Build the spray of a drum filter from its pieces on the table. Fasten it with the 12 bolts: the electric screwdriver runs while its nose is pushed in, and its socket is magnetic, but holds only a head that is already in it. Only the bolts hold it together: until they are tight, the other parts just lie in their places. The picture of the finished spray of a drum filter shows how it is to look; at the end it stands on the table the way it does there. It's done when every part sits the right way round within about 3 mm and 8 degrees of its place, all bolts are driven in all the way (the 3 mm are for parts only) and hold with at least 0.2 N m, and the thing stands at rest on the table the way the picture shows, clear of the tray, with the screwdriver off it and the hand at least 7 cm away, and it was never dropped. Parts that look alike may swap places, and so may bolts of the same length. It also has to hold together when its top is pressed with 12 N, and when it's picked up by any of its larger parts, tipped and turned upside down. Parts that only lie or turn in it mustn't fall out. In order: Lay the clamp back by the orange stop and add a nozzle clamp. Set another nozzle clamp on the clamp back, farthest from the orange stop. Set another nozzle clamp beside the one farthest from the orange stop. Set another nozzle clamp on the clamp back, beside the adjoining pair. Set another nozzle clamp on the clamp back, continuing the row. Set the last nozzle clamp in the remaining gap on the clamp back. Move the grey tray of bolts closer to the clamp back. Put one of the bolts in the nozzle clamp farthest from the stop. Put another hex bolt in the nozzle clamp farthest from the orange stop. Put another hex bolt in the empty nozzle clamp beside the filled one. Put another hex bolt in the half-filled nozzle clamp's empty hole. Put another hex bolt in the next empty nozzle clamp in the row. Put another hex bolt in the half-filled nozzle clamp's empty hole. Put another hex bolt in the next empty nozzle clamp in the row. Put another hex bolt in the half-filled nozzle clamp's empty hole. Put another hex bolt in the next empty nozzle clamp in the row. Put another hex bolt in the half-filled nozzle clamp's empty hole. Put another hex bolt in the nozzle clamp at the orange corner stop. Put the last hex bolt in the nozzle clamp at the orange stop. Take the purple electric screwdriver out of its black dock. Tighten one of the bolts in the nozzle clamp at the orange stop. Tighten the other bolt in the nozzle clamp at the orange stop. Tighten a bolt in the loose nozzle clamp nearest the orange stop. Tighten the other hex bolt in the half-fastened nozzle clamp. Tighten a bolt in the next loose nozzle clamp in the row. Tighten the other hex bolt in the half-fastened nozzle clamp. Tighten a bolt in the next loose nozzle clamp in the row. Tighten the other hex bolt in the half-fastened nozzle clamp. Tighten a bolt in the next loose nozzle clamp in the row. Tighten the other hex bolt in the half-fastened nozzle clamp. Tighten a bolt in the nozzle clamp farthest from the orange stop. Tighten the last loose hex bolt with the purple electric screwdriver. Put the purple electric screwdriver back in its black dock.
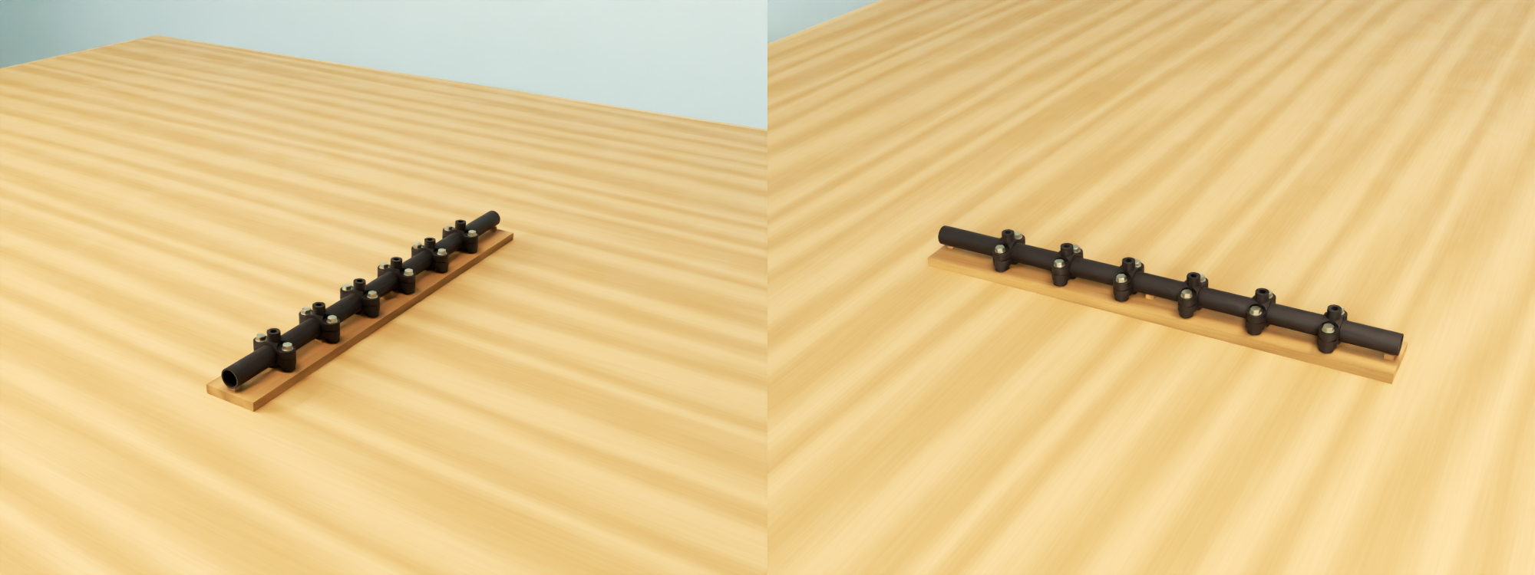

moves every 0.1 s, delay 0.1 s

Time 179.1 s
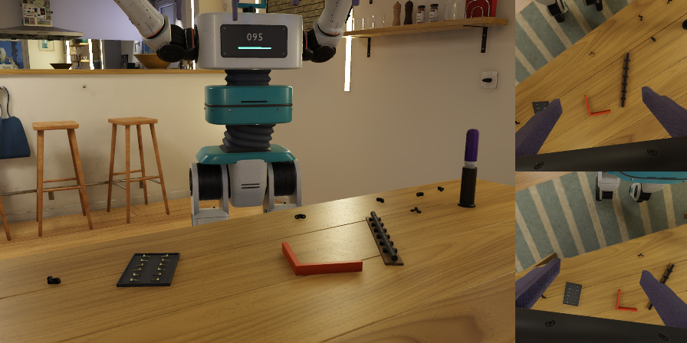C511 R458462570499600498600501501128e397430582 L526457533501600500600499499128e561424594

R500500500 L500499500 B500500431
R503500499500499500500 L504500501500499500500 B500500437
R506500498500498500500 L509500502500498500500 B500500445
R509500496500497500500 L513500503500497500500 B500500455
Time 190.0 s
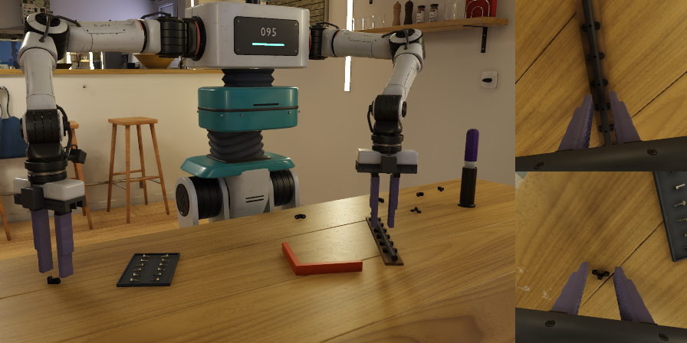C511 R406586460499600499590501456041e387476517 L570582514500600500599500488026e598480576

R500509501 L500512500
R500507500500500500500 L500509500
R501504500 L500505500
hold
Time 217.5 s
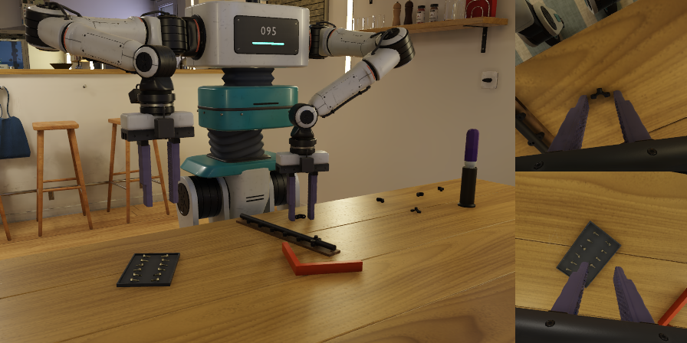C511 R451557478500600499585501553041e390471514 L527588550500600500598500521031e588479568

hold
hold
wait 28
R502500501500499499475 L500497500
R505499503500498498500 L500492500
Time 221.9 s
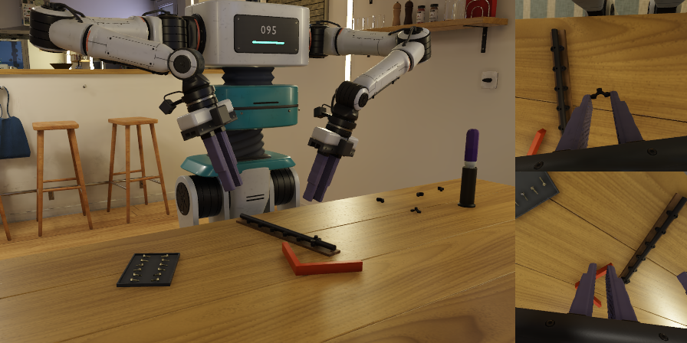C511 R489554496538592496548484586016e394473511 L534571534465594503566523571030e606479583

R534496517494489490500 L507496481506486509500
R534497517494489490500e512501491 L507496482507486509500
R534497517494489490500 L506495482508486510500
R533496516493490490500 L505496481508486510500
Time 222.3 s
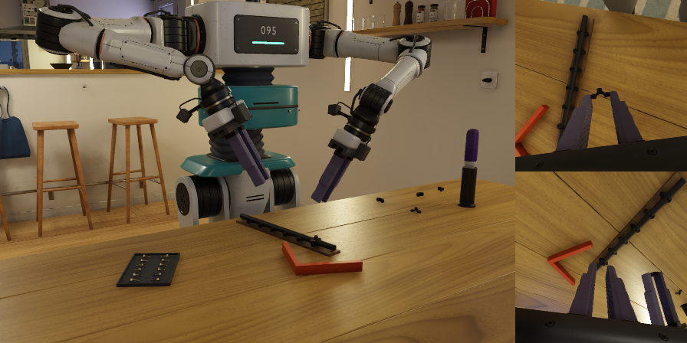C511 R507553504554584495528488595016e399474506 L538569525449586504543521588029e606484585

R533498515493490491500 L505496481508487509500
R534500515493490491500 L505496481509487509500
R533502513492491490500 L505496482509487509500
R532505511492492490500 L505496482510488509500
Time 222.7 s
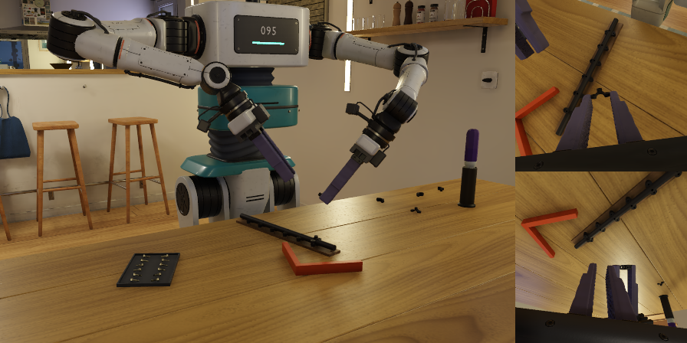C511 R520553509564576495514495599016e407478502 L540568517438578504524514596029e603490583

R530509509493493492500 L505496483510489508500
R526512506495494494500 L504497485509491507500
R520513503497496496500 L503498489506493505500
R514511500498499498500 L501499495
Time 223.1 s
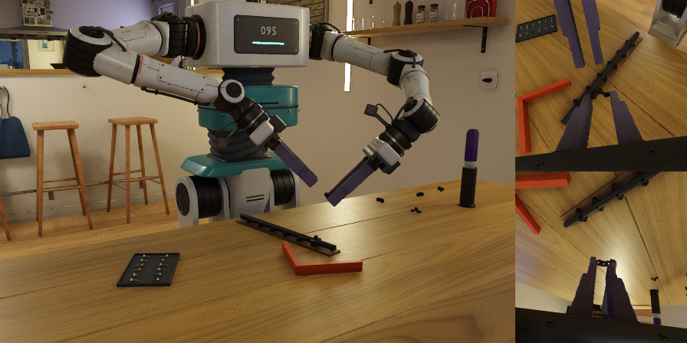C511 R532558512572570495505502600016e416486499 L542566511429570505510502599029e598494579

R510508499 L500499498501499501500
R505506500
R502503499
R500501500
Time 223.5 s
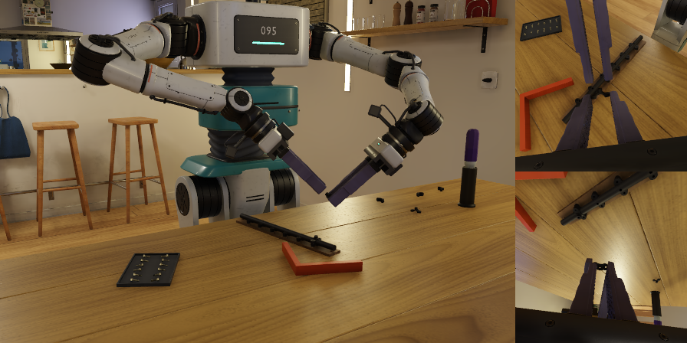C511 R535560511572569494505503600016e419489499 L542566511428570505509502600029e597494579

hold
hold
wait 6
R501501499
R503503499500500499500
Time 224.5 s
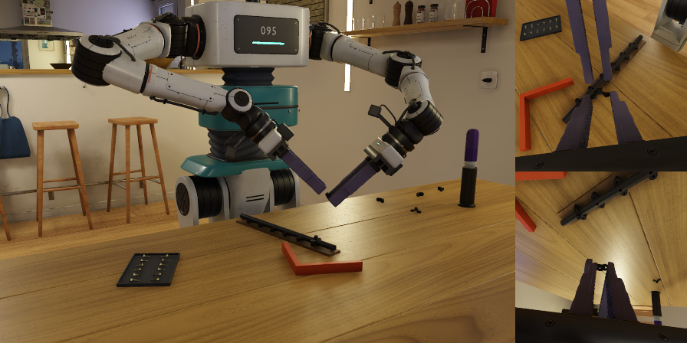C511 R535560511572569494505503600016e419489499 L542566511429570505509502600029e597494579

R505505500
R507506499
R506505499499500499500
R504503500
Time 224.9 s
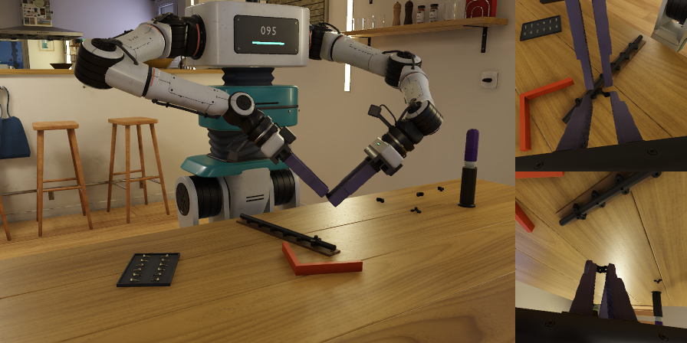C511 R538563511573568494505503600016e421491499 L542566511429570505509502600029e597494579

L500500500
R500500499
R500500499500500500484
hold
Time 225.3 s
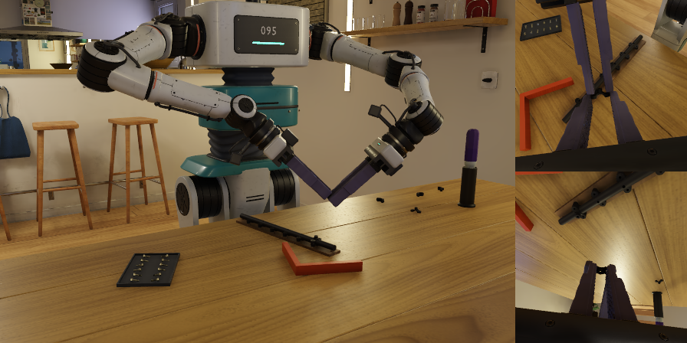C511 R538563511573568494505503600016e421492499 L542566511429570505509502600029e597494579

hold
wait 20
L500500500500500500514
L500500500500500500512
hold
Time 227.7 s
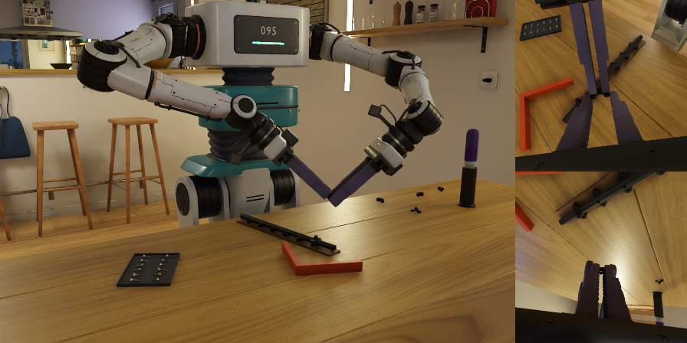C511 R538563511573568494505503600007e421492499 L542566511429570505509502600029e597494579

hold
hold
hold
L502498500
L505494500500499499500
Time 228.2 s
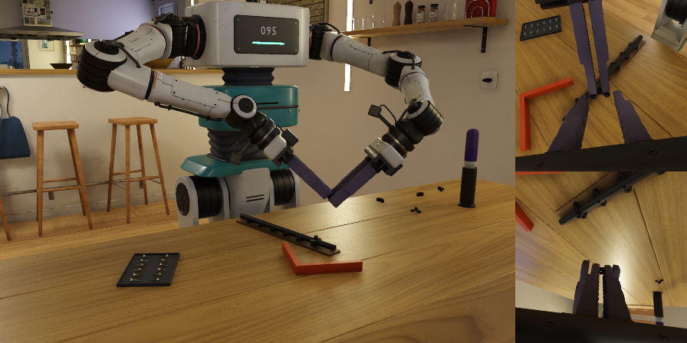C511 R538563511573568494505503600007e421492499 L542566511429570505509502600041e598494579

R498499501 L512489503501499498500
R493498502501500501500 L521483509502498495500e516479510
R487497505502502503500 L527482518503496492500
R481498510504504506500 L529489531504495489500
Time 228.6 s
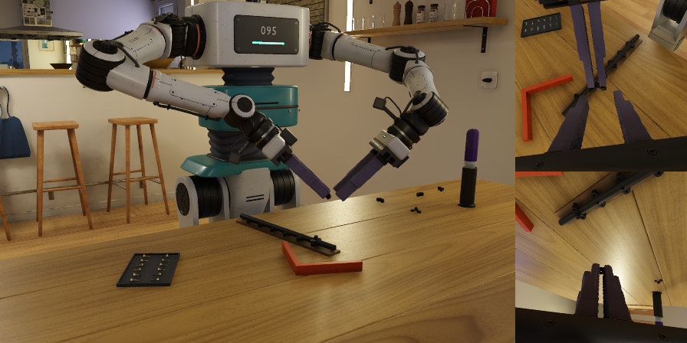C511 R536562511572569494506502600007e419490499 L549560513433574504506499600041e605485584

R477500514507507509500 L528498542504494488500
R476503516509509511500 L526504546504493488500
R476505517509510512500e504494497 L524509547505493488500
R476507516508511513500 L522510548505494489500e516481535
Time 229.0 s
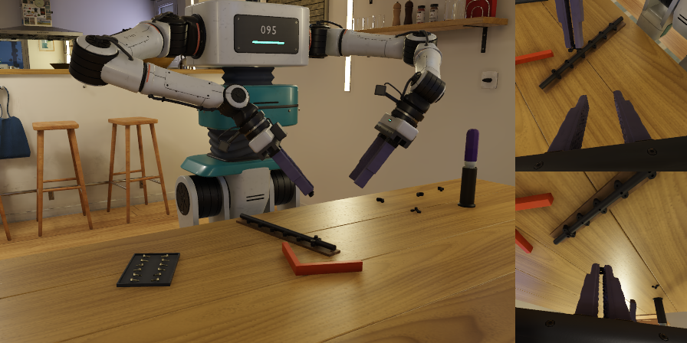C511 R524563519560580495520492598007e418488499 L563561534449586503493493600041e617476601

R476507516508511514500 L522509548504494489500
R477507517508511513500 L523509547503493488500
R477507517507511513500 L523510548503493488500
R476507517506512513500 L523510548503493488500
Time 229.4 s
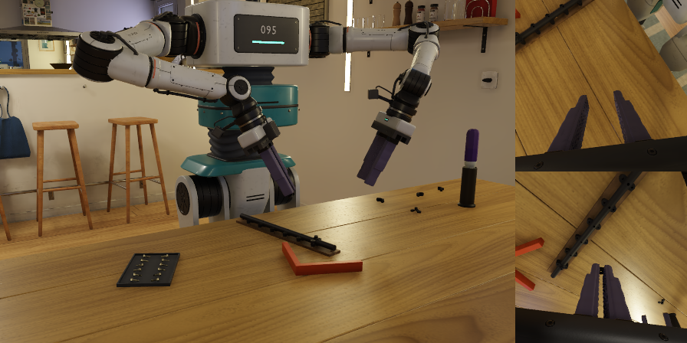C511 R515566526544590496537487592007e421487498 L572564553463593502482491598041e623470618

R476507517505512513500 L523511549503493488500
R477508516505513513500 L522511549502493488500e502503544
R478509516505513513500 L522512547502492488500
R478511516504512513500 L521514545502492488500e496512545
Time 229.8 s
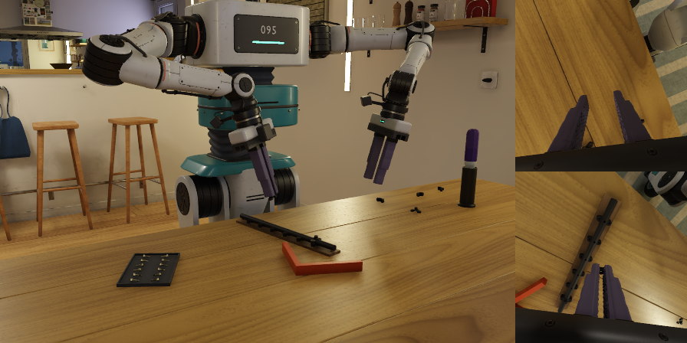C511 R504569534525597497556488582007e427490497 L582569575481598500469494595041e624470638

R479513515503512513500 L518518540501493489500
R482516512502513513500 L514522531501494490500
R487519508501511511500 L510524520501495492500e497511509
R493520505501506507500 L505523510501497494500
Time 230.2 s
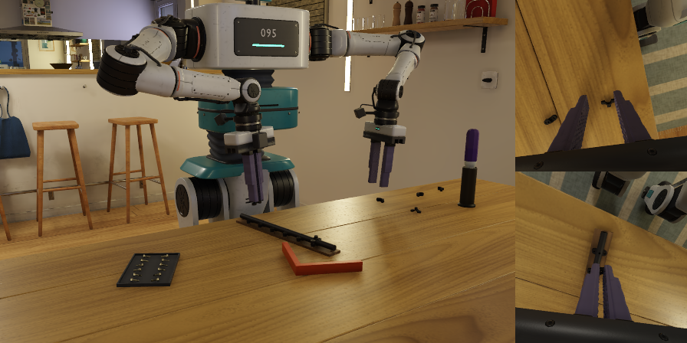C511 R495576540504600498574499568007e435496497 L590578591498600500458499591041e622476650

R497516502501503503500 L502519504500498497500
R499510501 L501512500
R500504500500500500500 L500506500
hold
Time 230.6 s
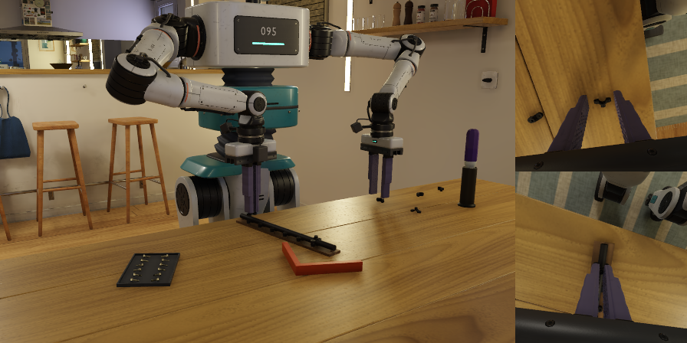C511 R494581541501600499575500566007e436498498 L591584592500600500456500590041e622478648

hold
hold
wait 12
R500501500 L500502501
R500502500 L500505501
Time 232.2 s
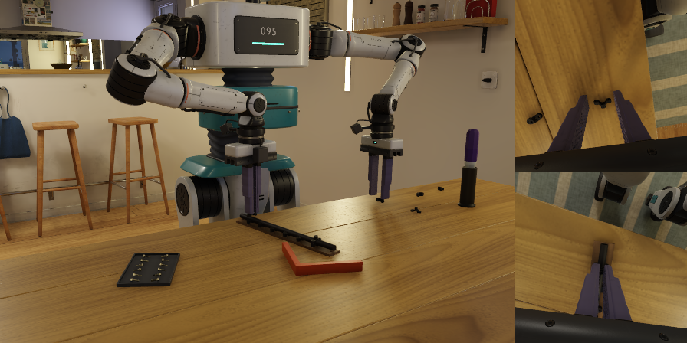C511 R494581541501600499575500566007e436498498 L591585592500600500456500590041e622478648

R500504501 L500507500
R500505501499500500500 L500509500
R499504500 L500507501
R499503500 L500504500
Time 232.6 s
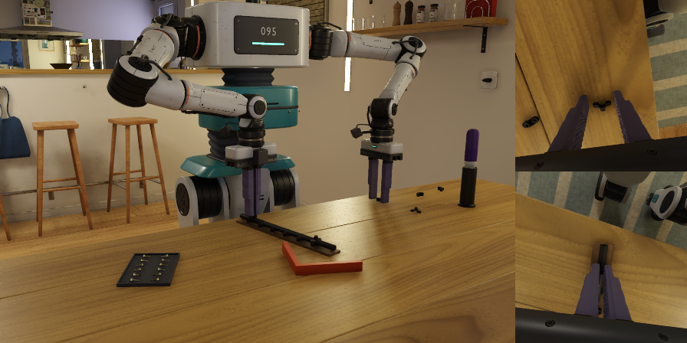C511 R494583541501600498575501566007e437499498 L591588593500600500456500590041e622480646

R500502500
hold
L500500500501500500500
L500500500501500500460
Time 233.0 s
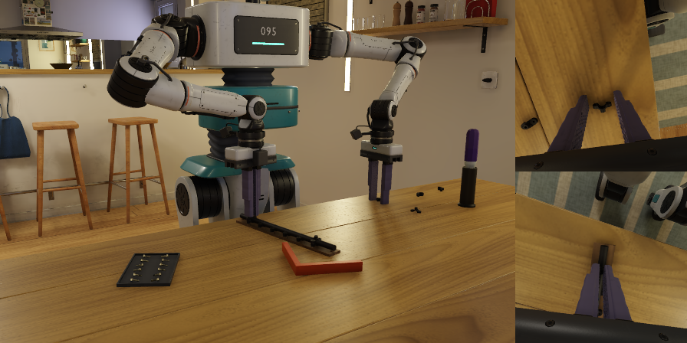C511 R494583541501600498575501566007e437499498 L590588592500600501456499590041e622480646

hold
hold
hold
hold
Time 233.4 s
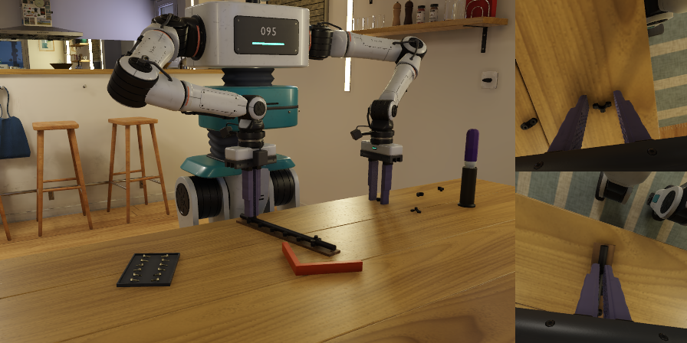C511 R494583541501600498575501566007e437499498 L591588592500600501456499590029e622480646

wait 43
R500501500500501500514
R500501500500501500508
hold
hold
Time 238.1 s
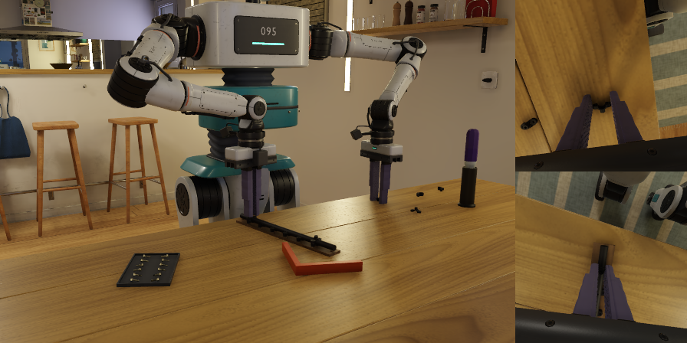C511 R494583541501600498576501565021e437499498 L591588592500600501456499590029e622480646

hold
hold
L500498500
R500498499 L500493500
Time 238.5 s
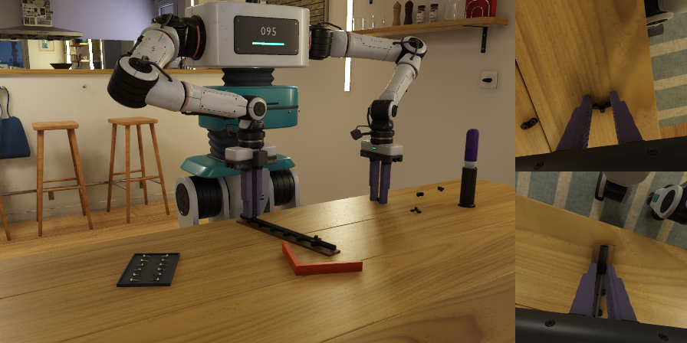C511 R494583541501600498576501565015e437499498 L591588592500600501456499590029e622480646

R500494499 L499487499500498500500
R500490500500499499500 L498480497500494502500
R501488499500498498500 L496476494500490504500
R502487498500497497500 L494479489501486504500
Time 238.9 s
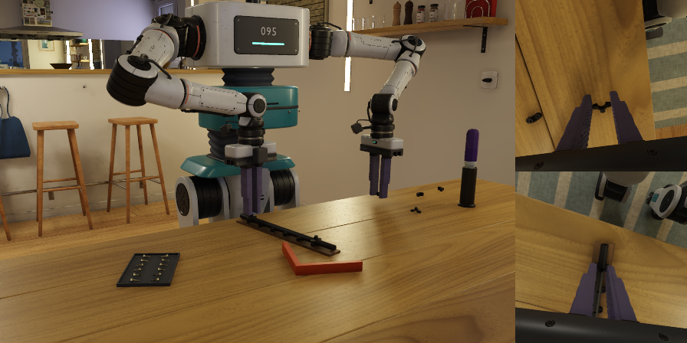C511 R494580541502600498575500566015e435497498 L590581591498600500451499587029e622477650

R504487497500496496504 L492483485502483505500
R505488496499495494500 L491487482502482505500
R506488495499494494500 L489491480502482505500
R507489494499494494500 L489493479502483505500e503497479
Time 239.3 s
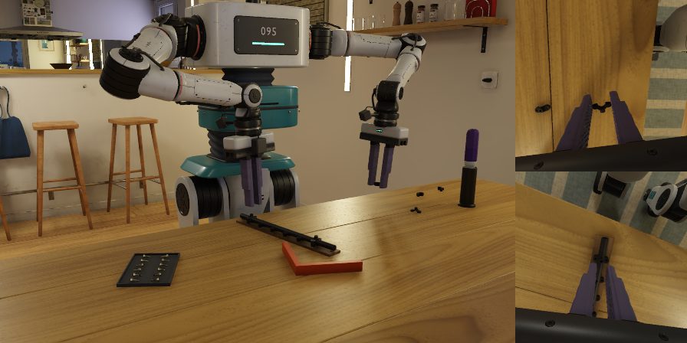C511 R496575539509600497570495571019e431494497 L586574585491600502430492571029e623477644

R508490493499494494497 L489495478502483506500
R508491492499494494500 L489496478502483506500
R509491492499494494500 L489497479503483505500
R509491492499495494507 L489497479503482505500
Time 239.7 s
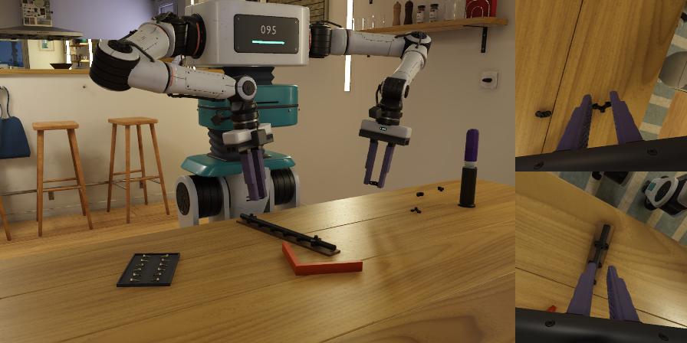C511 R500570535520598497562490578016e426490497 L581572575481598502413482547029e624477634

R509491492498495494500 L489498479503482505500
R509491491498494494500 L489498479504483505500
R510492491498494494500 L489497479505483505500
R510493491498495494500 L489497479505483505500
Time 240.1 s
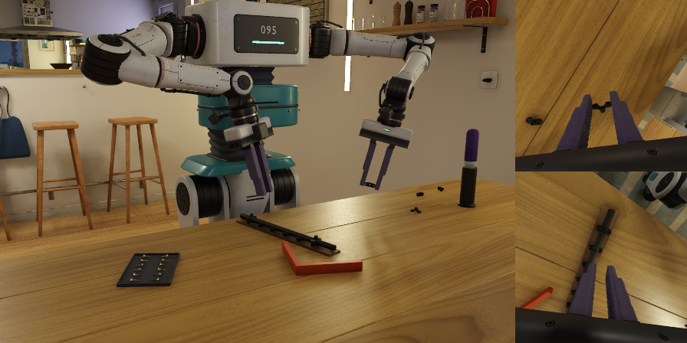C511 R504566532528596496555487583016e422487498 L576571567474596502406474524029e623478626

R510493492498495493500 L489498480505484505500
R509493491498495493500 L489498480505484505500e497501481
R509493492498494494500 L489498480506483505500
R510493491497494494500 L489498479506483505500
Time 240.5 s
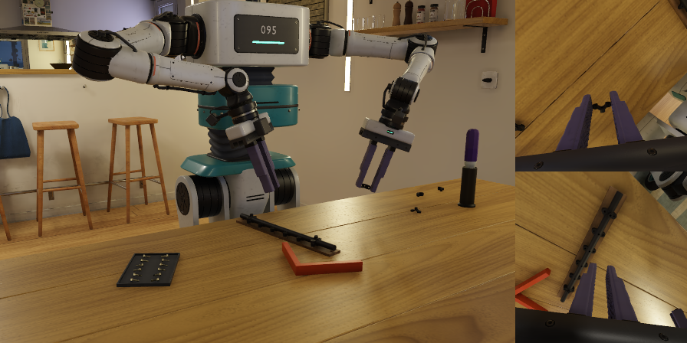C511 R509563527538592496545485588016e418486499 L570570557465594503407465493029e622479617

R510493491497495494500 L489499479506484505500
R509492491497495494500 L489498480507484505500
R509492491497495494500 L489497480507484505500
R510493491497495494500 L489498480507484505500
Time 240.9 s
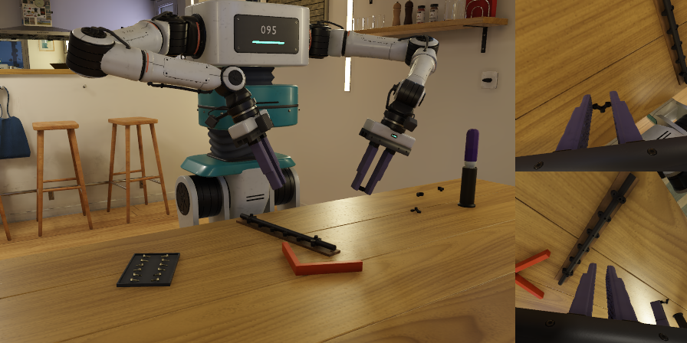C511 R513560523547588495536486592016e415484500 L565569548457590504415461466029e620481609

R510494492497495494500 L489499481508484505500
R510494492497495494500 L488499481509484505500
R510494492497495494500 L488498481509485504500
R511494491497496493500 L488498481509485504500
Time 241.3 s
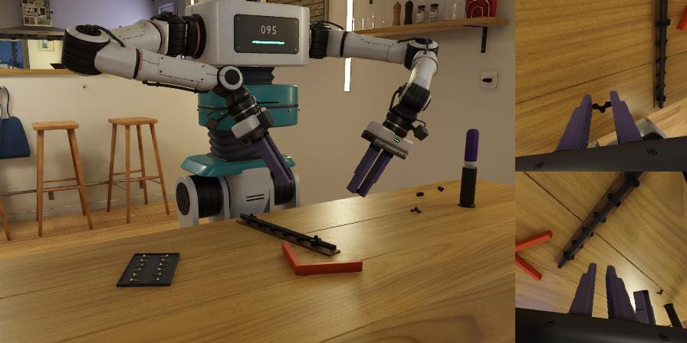C511 R518557519555583495528487595016e412484500 L559568540450586504429461441029e616484601

R511494491496496493500 L488498481509485505500
R511496492496495494500 L489498481509485505500
R512497492496495494500 L489498481509485504500
R513498492496496494500 L488499481510486504500
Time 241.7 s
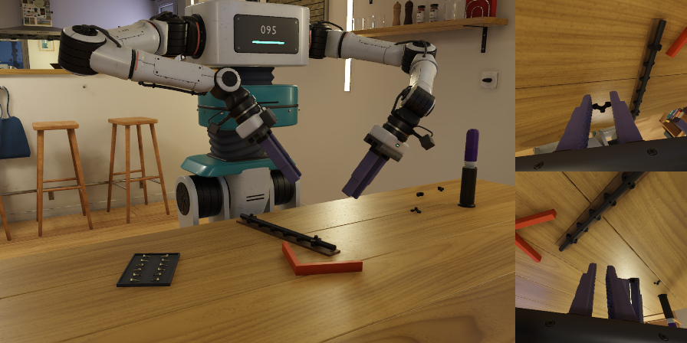C511 R523555515563577495520491598016e411484501 L554567531443582504448467421029e612486594

R513499493496496494500 L487499481511486505500
R513501494496496494500 L487498481511486505500
R512503495496496494500 L488498481511486505500
R512505496497497495500 L488498482511486504500
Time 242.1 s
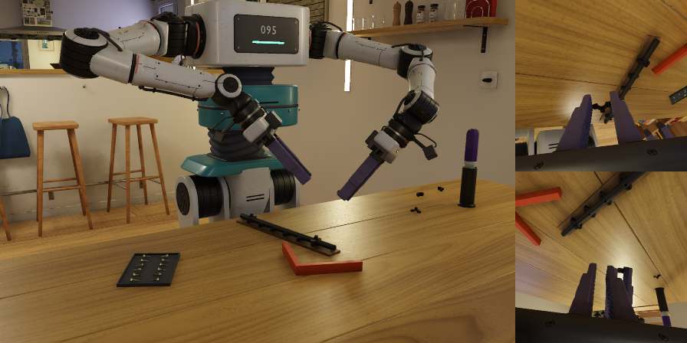C511 R529556512570571494513496599016e412486501 L548566523435576505468479407029e606489587

R511507498498498497500 L487498482511487504500
R509507498 L487498483511488504500
R508507499 L489499485510489504500
R506506499 L493499489507492503500
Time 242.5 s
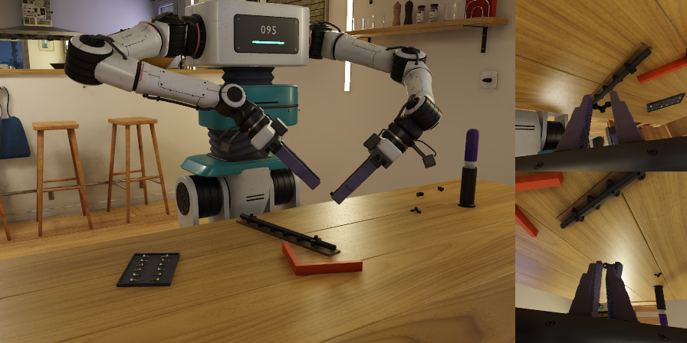C511 R533559511572569494511497599016e416489500 L542565515430571505487495401029e599492580

R505505500 L496499493504495502500
R504504500
R503503500
L500500500500500500500
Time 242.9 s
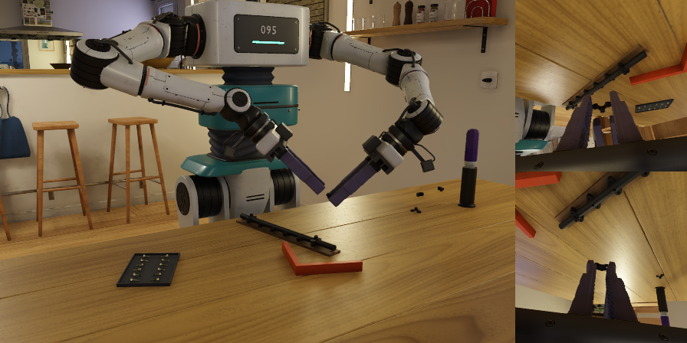C511 R535560511572569494511497599016e418491500 L541565513429570505492498400029e598492579

hold
hold
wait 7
R502501500
R504503500499499499500
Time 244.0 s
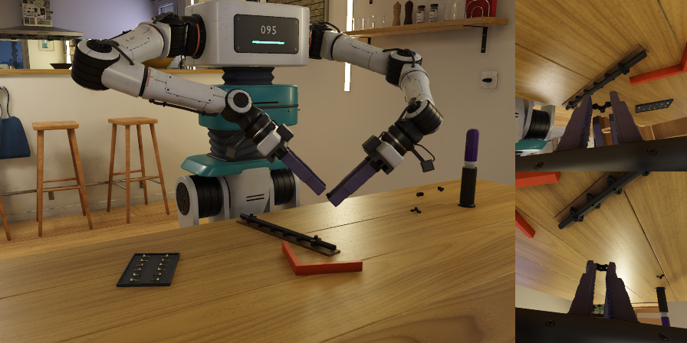C511 R535561511572569494511497599016e418491500 L541565513429570505492498400029e598492579

R506505500
R507506500
R506504500
R504502500
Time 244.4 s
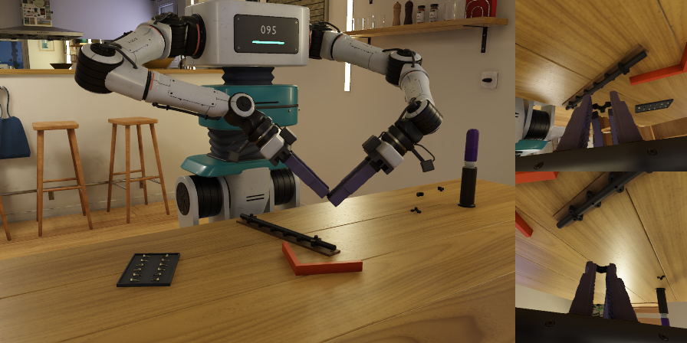C511 R538563511573568494510498599016e421493500 L541565513429570505492498400029e598492579

hold
hold
R500501500500500500484
hold
R500500500
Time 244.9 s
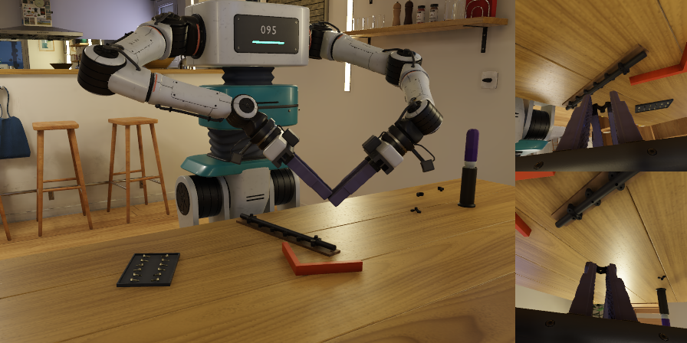C511 R538563511573568494510498599016e421493500 L541565513429570505492498400029e598492579

hold
hold
hold
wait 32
L500500500501500500515
